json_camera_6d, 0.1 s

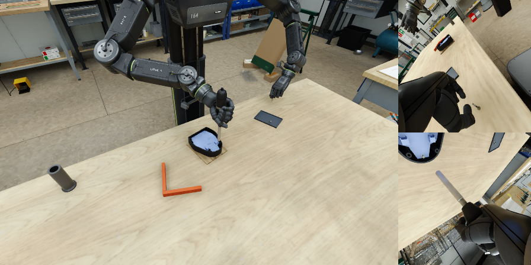R 83 -23 604, 21 78 -58, 89 10 45, 0, tips 31 55 85, 16 29 61, 5 28 61, -7 24 59, -19 27 57. L 394 -185 1030, 1 72 70, 73 -48 48, 6, tips 14 -26 90, 15 -53 91, 5 -37 62, -8 -34 55, -18 -33 50. Base. Camera 617, -1 -72 -70
{"right": {"position": [0.083, -0.023, 0.604], "rotation": [-0.407, 0.612, 0.678, 0.889, 0.095, 0.447], "gripper": 0.000, "thumb": [0.031, 0.055, 0.085], "index": [0.016, 0.029, 0.061], "middle": [0.005, 0.028, 0.061], "ring": [-0.007, 0.024, 0.059], "little": [-0.019, 0.027, 0.057]}, "left": {"position": [0.394, -0.185, 1.030], "rotation": [-0.682, -0.503, 0.531, 0.731, -0.482, 0.482], "gripper": 0.006, "thumb": [0.014, -0.026, 0.090], "index": [0.015, -0.053, 0.091], "middle": [0.005, -0.037, 0.062], "ring": [-0.008, -0.034, 0.055], "little": [-0.018, -0.033, 0.050]}, "base": [0.000, 0.000, 0.000]}

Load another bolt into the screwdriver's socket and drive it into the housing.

{"right": {"position": [0.083, -0.023, 0.603], "rotation": [-0.406, 0.609, 0.681, 0.889, 0.093, 0.448], "gripper": 0.000, "thumb": [0.028, 0.062, 0.081], "index": [0.017, 0.039, 0.045], "middle": [0.005, 0.036, 0.042], "ring": [-0.008, 0.035, 0.038], "little": [-0.019, 0.033, 0.037]}, "left": {"position": [0.394, -0.184, 1.030], "rotation": [-0.526, -0.588, 0.614, 0.850, -0.374, 0.370], "gripper": 0.006, "thumb": [0.015, -0.026, 0.090], "index": [0.014, -0.053, 0.091], "middle": [0.005, -0.036, 0.062], "ring": [-0.008, -0.034, 0.055], "little": [-0.018, -0.033, 0.049]}, "base": [0.000, 0.000, 0.000]}
